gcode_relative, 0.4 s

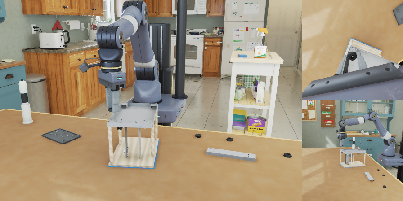R 627 70 209, 0 0 -100, -63 -78 1, 28. Base. Camera 1422 453 484, -92 -29 -28, -30 95 0

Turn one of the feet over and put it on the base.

G91 G1 X0.5 Y-1.0 Z-13.3 A0.0 B0.0 C0.0 S0.4
